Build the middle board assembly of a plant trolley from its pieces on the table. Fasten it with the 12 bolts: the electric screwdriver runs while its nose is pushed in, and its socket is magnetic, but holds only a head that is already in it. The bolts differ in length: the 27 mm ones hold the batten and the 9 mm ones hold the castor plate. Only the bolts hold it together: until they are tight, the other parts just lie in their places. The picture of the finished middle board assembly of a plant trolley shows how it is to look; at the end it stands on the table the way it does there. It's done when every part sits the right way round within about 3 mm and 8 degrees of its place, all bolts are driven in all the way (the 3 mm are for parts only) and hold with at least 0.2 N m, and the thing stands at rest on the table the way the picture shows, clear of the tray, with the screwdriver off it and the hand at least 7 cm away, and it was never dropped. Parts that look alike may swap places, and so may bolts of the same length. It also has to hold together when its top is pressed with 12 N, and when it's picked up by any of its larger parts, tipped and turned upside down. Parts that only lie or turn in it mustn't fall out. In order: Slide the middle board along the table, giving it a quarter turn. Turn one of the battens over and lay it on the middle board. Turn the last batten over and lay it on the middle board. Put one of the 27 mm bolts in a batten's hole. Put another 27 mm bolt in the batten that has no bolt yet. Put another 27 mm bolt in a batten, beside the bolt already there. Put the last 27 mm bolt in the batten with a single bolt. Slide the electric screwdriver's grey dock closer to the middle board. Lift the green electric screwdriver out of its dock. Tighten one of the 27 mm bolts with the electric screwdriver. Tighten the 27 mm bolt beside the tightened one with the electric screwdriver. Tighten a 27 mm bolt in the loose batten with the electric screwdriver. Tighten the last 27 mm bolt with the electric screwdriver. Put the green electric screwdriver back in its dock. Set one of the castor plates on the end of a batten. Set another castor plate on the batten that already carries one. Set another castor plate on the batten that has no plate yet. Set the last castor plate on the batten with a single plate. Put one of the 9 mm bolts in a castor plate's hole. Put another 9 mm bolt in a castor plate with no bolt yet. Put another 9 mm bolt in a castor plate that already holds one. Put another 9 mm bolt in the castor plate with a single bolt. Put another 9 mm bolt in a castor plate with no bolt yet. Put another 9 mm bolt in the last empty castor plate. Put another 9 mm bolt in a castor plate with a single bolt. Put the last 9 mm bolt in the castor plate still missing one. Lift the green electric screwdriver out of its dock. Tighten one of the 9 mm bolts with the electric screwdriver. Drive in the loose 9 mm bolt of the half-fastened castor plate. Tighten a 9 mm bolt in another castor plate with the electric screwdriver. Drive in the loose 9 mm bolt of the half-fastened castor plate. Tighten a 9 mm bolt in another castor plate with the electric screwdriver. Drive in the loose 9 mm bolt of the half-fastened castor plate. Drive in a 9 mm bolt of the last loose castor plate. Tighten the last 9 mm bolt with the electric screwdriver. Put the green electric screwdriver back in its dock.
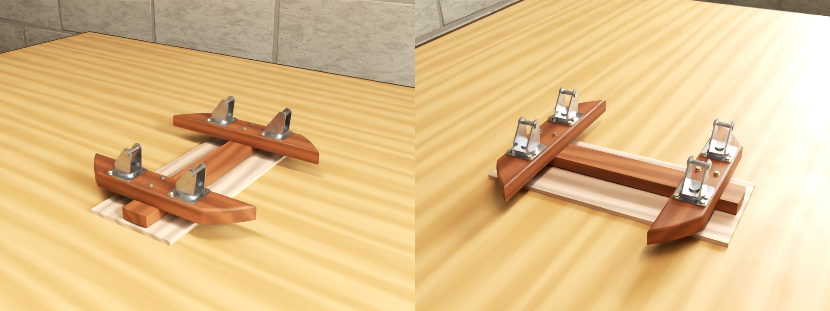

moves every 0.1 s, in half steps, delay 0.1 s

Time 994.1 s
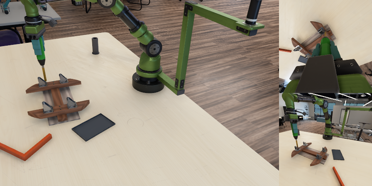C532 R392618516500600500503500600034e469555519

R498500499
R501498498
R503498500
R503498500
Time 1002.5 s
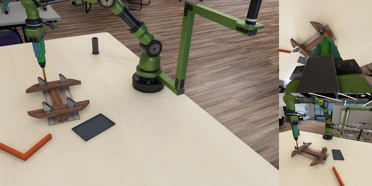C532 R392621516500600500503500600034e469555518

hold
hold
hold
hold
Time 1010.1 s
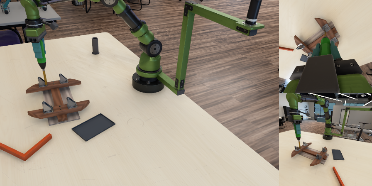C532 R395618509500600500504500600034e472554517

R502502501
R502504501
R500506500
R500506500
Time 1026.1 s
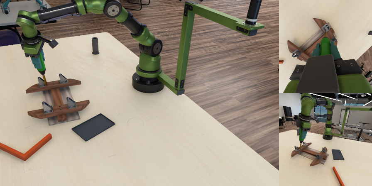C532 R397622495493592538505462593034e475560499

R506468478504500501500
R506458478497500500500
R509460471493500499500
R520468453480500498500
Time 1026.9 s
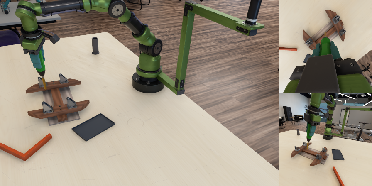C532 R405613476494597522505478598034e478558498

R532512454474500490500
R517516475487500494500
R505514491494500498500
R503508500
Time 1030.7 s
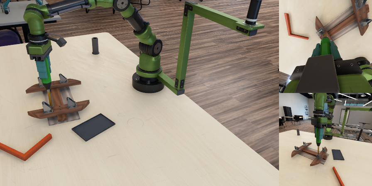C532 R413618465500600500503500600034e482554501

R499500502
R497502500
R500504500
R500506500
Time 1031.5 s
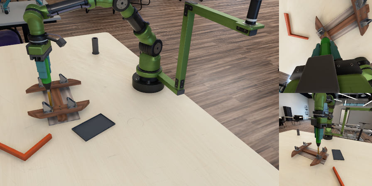C532 R413619466500600500504500600034e482554501

R502514501
R500514500
hold
hold
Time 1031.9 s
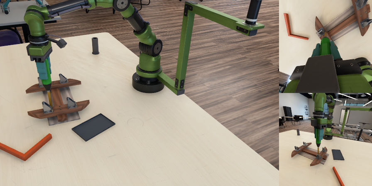C532 R413620466500600499504501600034e482554501

R503510500
hold
hold
hold
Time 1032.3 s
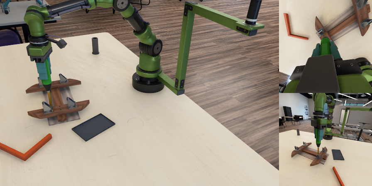C532 R413620466500600499504501600034e482554501

hold
hold
hold
hold
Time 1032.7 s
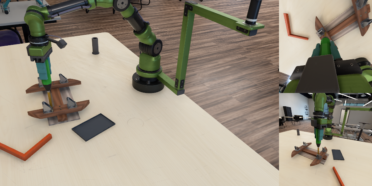C532 R413620466500600499504501600034e482554501

hold
hold
hold
hold
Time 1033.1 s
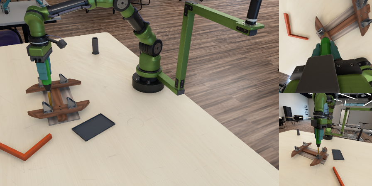C532 R413620466500600499504501600034e482554501

hold
hold
R500508500
hold
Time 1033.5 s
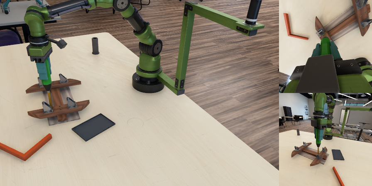C532 R413620466500600499504501600034e482554501

R502510501
R502510501500500500500
hold
hold
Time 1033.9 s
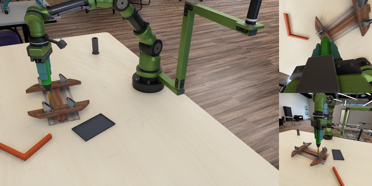C532 R413620466500600499504501600034e482554502

hold
hold
hold
hold
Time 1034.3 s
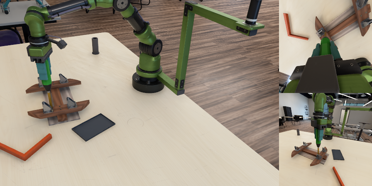C532 R413620466500600499504501600034e482554502

R500506500
hold
hold
R500508500
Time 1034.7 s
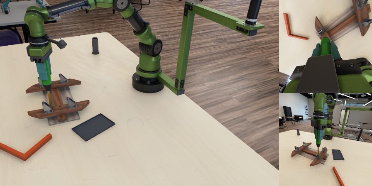C532 R413620466500600499504501600034e482554501

hold
hold
hold
hold
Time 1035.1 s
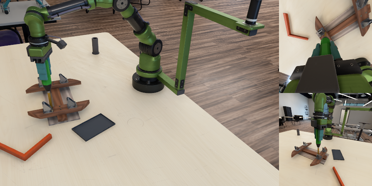C532 R413621466500600499503501600034e482554501

hold
hold
hold
hold
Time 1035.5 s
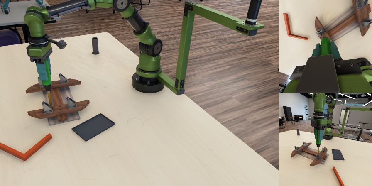C532 R413621466500600499504501600034e482554501

hold
hold
hold
hold
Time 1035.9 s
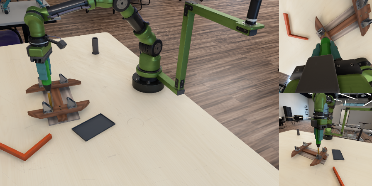C532 R413621466500600499504501600034e482554501

hold
hold
hold
hold
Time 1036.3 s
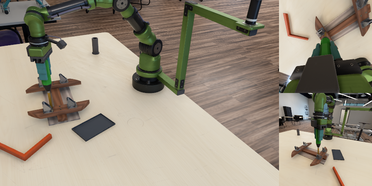C532 R413621466500600499504501600034e482554501

hold
hold
hold
hold
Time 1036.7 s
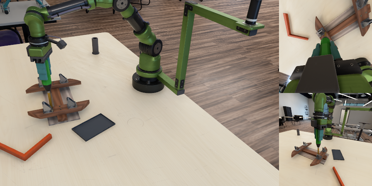C532 R413621466500600499504501600034e482554501

hold
hold
hold
hold
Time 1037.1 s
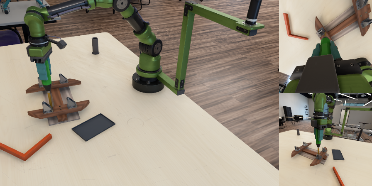C532 R413621466500600499504501600034e482554501

hold
hold
hold
hold
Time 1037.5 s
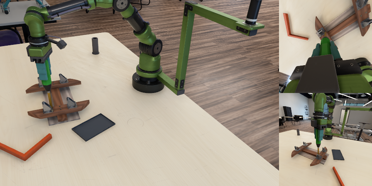C532 R413621466500600499504501600034e482554501

hold
hold
hold
hold
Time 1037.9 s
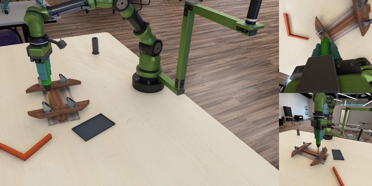C532 R413621466500600499504501600034e482554501

hold
hold
hold
hold
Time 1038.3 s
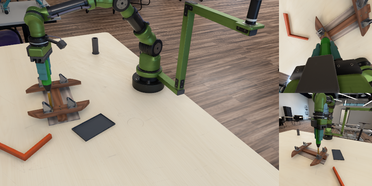C532 R413621466500600499504501600034e482554501

hold
hold
hold
hold
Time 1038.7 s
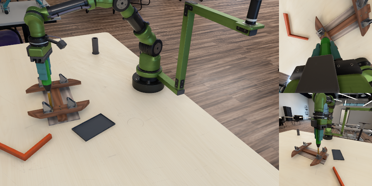C532 R413621466500600499504501600034e482554501

hold
hold
hold
hold
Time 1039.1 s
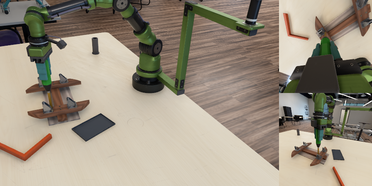C532 R413621466500600499504501600034e482554501

hold
hold
hold
hold
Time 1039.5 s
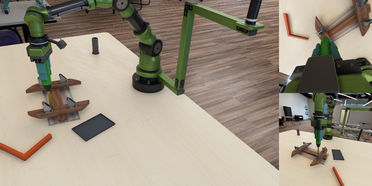C532 R413621466500600499504501600034e482554501

hold
hold
hold
hold
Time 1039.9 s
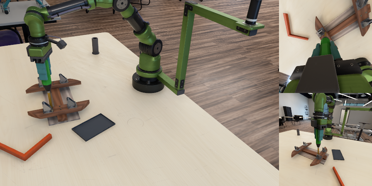C532 R413621466500600499504501600034e482554501

hold
hold
hold
hold
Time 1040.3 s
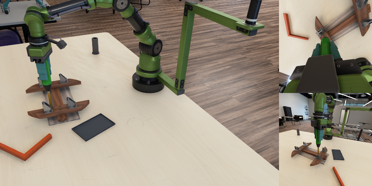C532 R413621466500600499504501600034e482554501

hold
hold
hold
hold
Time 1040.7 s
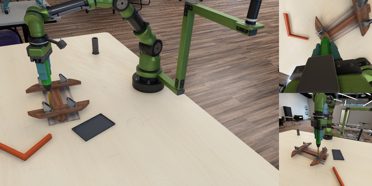C532 R413621466500600499504501600034e482554501

hold
hold
hold
hold
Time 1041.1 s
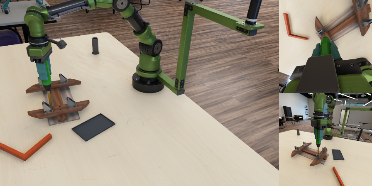C532 R413621466500600499504501600034e482554501

hold
hold
hold
hold
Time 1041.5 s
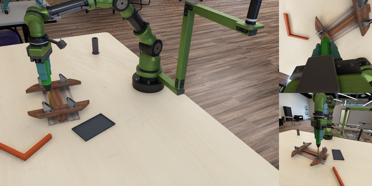C532 R413621466500600499504501600034e482554501

R503502500500500503500
R507498501500500506500
R519498503498500514500
R531502504496500526500
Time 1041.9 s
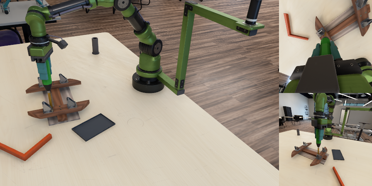C532 R414620466498600499504501600034e483553502

R540504503496500531500
R543506503496500531500
R541508504496500531500
R540510506495500530500
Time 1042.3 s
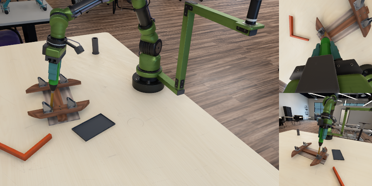C532 R422621466476597497503504600034e498543509

R536504505496498526500
R530492502497498519500
R523470504498500511500
R516456503500502503500
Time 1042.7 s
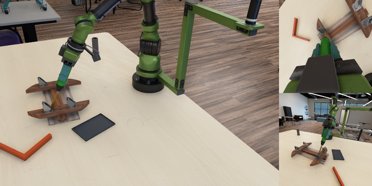C532 R430622467457590494501508600034e508539518

R500456494502502489500
R482466484504500477500
R460478476505500464500
R444486467506500457500
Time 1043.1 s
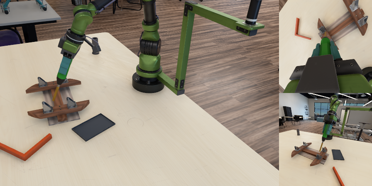C532 R430613466463593496503506600034e507539518

R443496465503498457500
R450508472502498464500
R463514481501500474500
R481518488501500487500
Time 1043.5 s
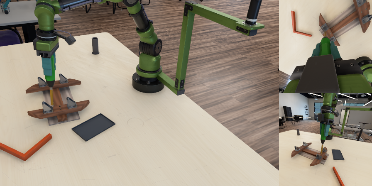C532 R418613460494600499503501600034e488551501

R494514495
R498504499
hold
hold
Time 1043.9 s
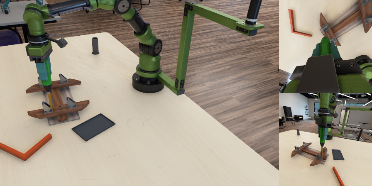C532 R416616459500600499503501600034e483555498

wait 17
R500500500
R500502500
R500504500
R499506502
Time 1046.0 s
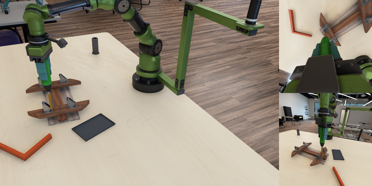C532 R416617459500600499503501600034e483555498

R502504501
R502502501
R502500501
R500500503
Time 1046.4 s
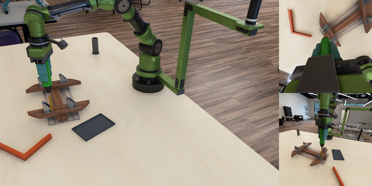C532 R416618459500600499503501600034e483555498

R499500502
R496500499
hold
R498502499
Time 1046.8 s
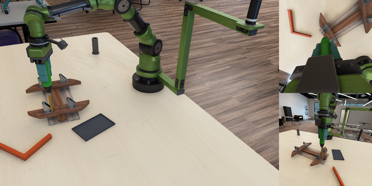C532 R415618459500600499503501600034e483555498

R501502498
R503502497
R503504500500500500500
R502506501
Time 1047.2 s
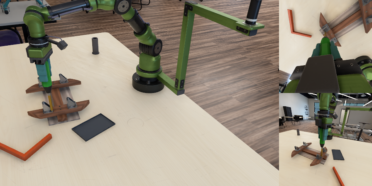C532 R416618459500600500504500600034e483555498

R500506500
R500506500
hold
R500508500
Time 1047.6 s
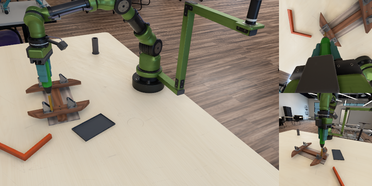C532 R416619459500600499503501600034e483555498

R500510500
R499514502
R500516500
hold
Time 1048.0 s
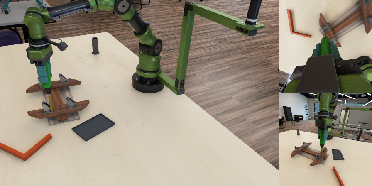C532 R416620459500600499504501600034e483555498

hold
hold
hold
hold
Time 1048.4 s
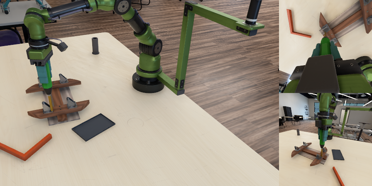C532 R416620459500600499504501600034e482555498

hold
hold
hold
R499508502
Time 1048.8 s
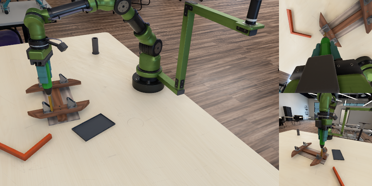C532 R416620459500600499504501600034e482556498

hold
hold
R500508500
hold
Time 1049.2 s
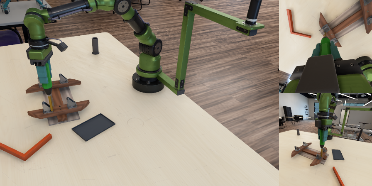C532 R415620459500600499503501600034e482556498

hold
R498508499
hold
R500510500
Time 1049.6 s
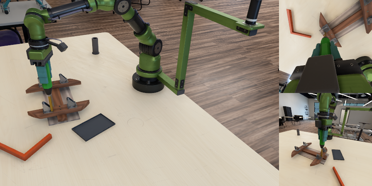C532 R415620459500600499504501600034e482556498

hold
hold
hold
hold
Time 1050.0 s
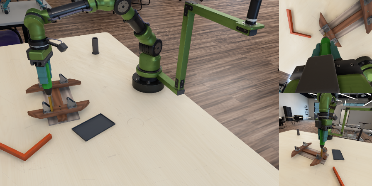C532 R415620459500600499504501600034e482556498

hold
hold
hold
hold
